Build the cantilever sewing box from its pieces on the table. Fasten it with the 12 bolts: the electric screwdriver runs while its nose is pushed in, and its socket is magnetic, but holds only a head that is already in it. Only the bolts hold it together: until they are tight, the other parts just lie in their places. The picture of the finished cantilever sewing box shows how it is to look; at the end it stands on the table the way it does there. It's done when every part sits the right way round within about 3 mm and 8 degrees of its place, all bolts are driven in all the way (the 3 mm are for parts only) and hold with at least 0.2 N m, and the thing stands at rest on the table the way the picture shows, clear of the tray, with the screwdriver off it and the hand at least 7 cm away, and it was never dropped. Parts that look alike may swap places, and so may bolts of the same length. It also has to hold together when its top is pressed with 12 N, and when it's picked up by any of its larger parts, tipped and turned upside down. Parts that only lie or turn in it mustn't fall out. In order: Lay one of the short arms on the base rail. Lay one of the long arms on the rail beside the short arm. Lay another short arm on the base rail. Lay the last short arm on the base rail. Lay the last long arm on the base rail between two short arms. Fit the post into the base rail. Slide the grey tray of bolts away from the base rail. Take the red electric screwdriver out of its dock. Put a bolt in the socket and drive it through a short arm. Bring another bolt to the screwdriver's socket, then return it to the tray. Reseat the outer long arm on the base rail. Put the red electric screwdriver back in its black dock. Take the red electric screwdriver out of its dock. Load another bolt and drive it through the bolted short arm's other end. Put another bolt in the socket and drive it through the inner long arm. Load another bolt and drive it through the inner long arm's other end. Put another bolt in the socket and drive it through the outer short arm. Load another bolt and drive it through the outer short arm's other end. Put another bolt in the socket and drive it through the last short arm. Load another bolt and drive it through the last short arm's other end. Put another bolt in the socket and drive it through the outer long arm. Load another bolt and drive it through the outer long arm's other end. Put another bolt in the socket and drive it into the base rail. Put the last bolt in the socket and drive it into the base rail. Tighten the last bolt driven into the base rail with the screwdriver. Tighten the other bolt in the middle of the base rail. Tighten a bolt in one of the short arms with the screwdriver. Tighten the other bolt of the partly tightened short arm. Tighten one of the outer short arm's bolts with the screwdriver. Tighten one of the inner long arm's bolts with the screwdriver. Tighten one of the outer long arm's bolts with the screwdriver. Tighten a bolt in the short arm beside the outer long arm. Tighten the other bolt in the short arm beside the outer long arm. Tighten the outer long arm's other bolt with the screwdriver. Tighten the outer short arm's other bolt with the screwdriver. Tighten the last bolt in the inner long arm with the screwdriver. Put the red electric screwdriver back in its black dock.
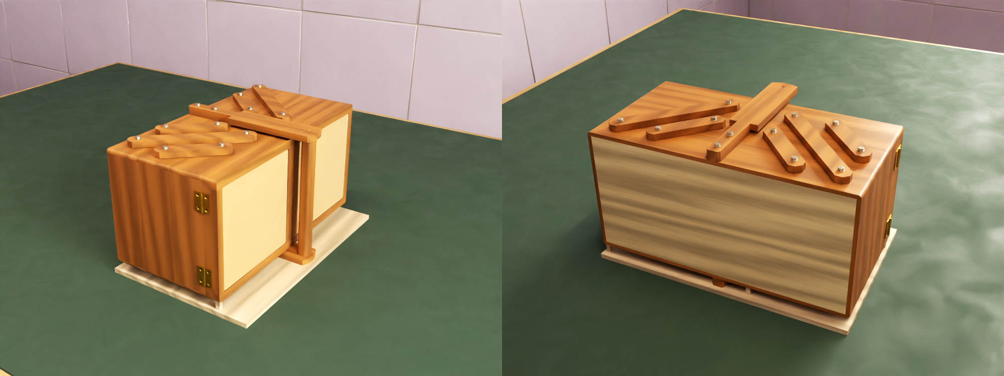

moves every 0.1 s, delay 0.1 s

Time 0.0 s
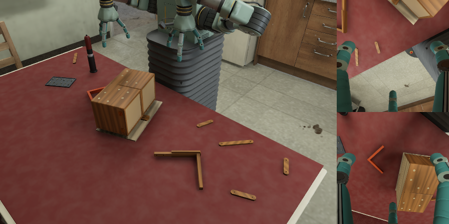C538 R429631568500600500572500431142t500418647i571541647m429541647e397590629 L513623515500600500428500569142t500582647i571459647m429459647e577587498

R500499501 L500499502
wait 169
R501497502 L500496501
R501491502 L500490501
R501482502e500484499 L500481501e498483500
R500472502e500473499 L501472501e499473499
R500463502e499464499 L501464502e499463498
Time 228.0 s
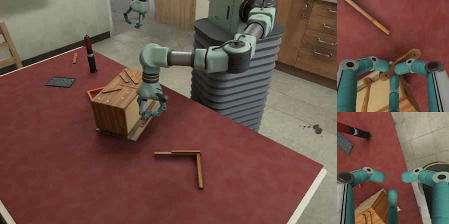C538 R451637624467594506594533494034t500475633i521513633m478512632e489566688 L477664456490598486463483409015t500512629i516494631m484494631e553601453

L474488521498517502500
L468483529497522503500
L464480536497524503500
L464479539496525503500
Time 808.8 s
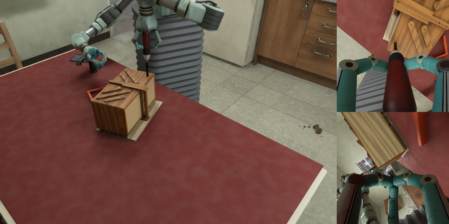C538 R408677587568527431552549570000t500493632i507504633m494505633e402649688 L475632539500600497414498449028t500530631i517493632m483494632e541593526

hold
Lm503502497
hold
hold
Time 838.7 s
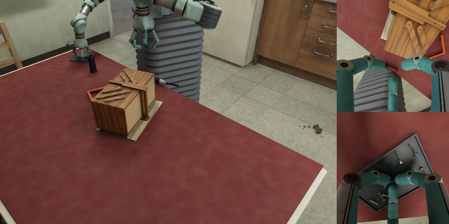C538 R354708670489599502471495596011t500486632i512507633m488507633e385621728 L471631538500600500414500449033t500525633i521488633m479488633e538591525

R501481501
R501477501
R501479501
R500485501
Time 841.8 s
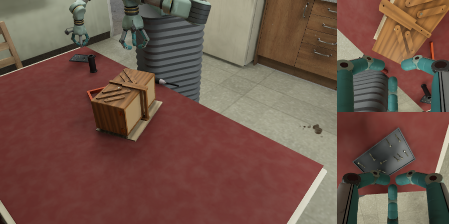C538 R355686676489599502472495596012t500486632i512507632m488507633e384607739 L458630536501600495422498437033t500525633i521488633m479488633e525585522

R507432533 L431497498493480501500
R510433534 L432498501493480502500
R513434536 L431501503493480502500
R515435537500499500500 L431502506493481503500
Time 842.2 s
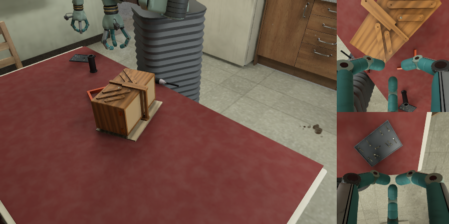C538 R357667685489599503472494596012t500486632i512507632m488507633e387595749 L437629534503599489437493423033t500525633i521488633m479488633e503580522

R516437537 L432504508493482503500
R516439536 L433506509493482504500
R515448530 L435507510493482504500
R512458523 L435508511493482505500
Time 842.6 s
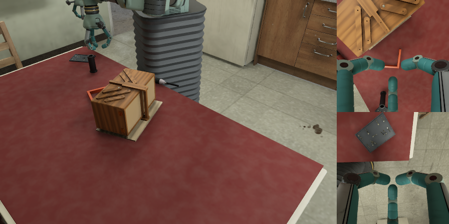C538 R361648696489599503472494596012t500486632i512507632m488507633e393585760 L417631536503598483454486413033t500525633i521488633m479488633e483578526

R508472515500500499500 L436509513493482505500
L436509516493482506500
L436511518493483506500
L435511520493483507500
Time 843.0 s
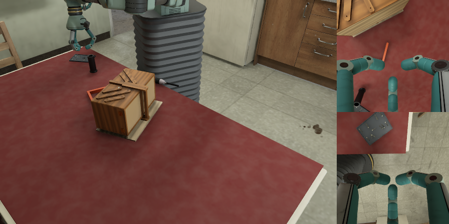C538 R364638702489599502471495596012t500486632i512507632m488507633e397580766 L397634540503597477472478407033t500525633i521488633m479488633e464579535

L437512521493484507500
L441511522494484507500
R502498500 L452510520495487506500
L464508516496490505500
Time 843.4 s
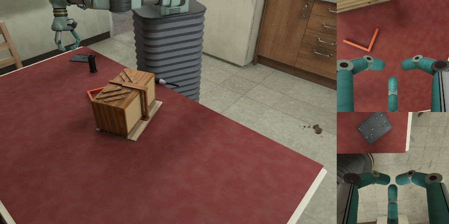C538 R364637702490599502472495596012t500486632i512507632m488507633e397580766 L378637546502596471490471405033t500525633i521488633m479488633e446582548

L478505510497494504500
L489502505
hold
L500499500500499501500
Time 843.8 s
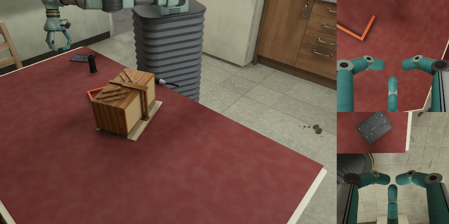C538 R364637702490599502472495596012t500486632i512507632m488507633e397580766 L368639550500594467500467406033t500525633i521488633m479488633e438584557

hold
hold
hold
hold
hold
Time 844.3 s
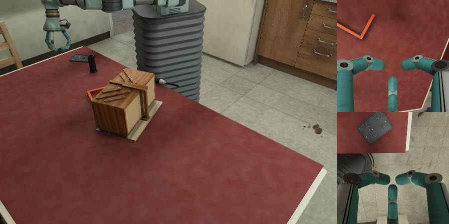C538 R364637702490599502472495596012t500486632i512507632m488507633e397580766 L368639550500594467500467406033t500525633i521488633m479488633e438585557

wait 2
B500500505
B500500518
B500500535
B500500551
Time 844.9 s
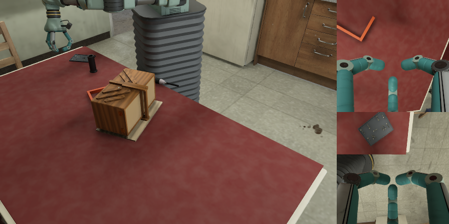C538 R363637699490599502469495595012t500486632i512507632m488507633e396580764 L371639547501594467503467406033t500525633i521488633m479488633e440585556

B500500563
B500500572
B500500576
B500500576
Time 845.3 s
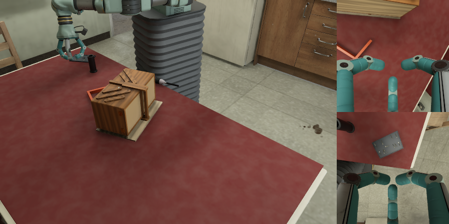C538 R360637673489599500452495588012t500486632i512507632m488507633e381580746 L394640525507594468520467408033t500525633i521488633m479488633e459585548

B500500571
B500500563
B500500550
B500500535
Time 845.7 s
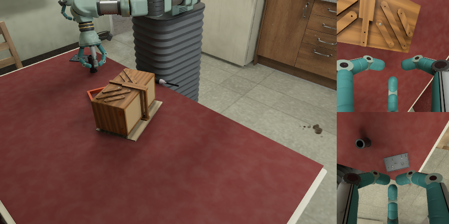C538 R361637647490599498437495577012t500486632i512507632m488507633e368580721 L423639508513595470537467413033t500525633i521488633m479488633e483584542

B500500518
L501499502 B494498505
B482493499
B467486499
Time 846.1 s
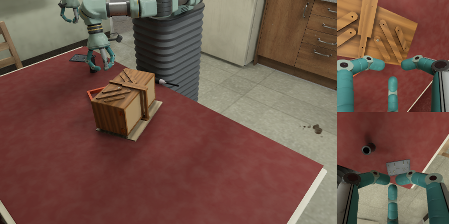C538 R362637641490599498433494574012t500486632i512507632m488507633e365580713 L431640505514595471541468415033t500525633i521488633m479488633e491584542

B455481500
B447478500
B443476500
B445477500
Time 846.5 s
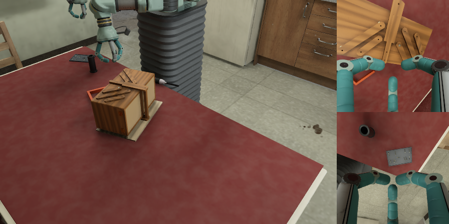C538 R370637661489599497433495574012t500486632i512507632m488507633e371580730 L438639525514594470541467415033t500525633i521488633m479488633e498584557

B453480500
B465486500
B480492500
hold
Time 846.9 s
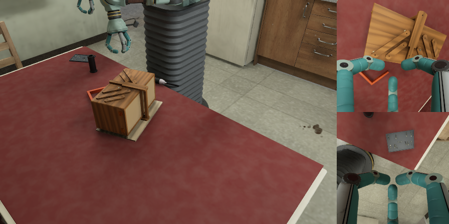C538 R376637679490599497433495574012t500486632i512507632m488507633e378580748 L445639543514594470541467415033t500525633i521488633m479488633e504585578

hold
hold
hold
hold
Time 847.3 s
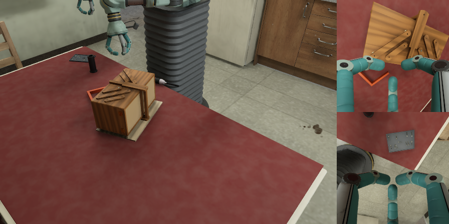C538 R376638677490599498433494574012t500486632i512507632m488507633e379580749 L444641541514595471541468415033t500525633i521488633m479488633e505585579

hold
hold
hold
hold
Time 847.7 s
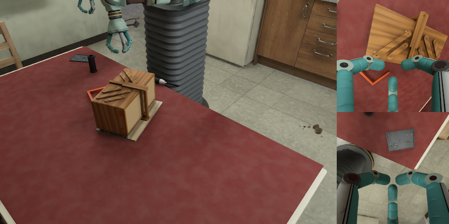C538 R376637679490599497433495574012t500486632i512507632m488507633e379580750 L445639543514594470541467415033t500525633i521488633m479488633e505584579

hold
hold
hold
hold
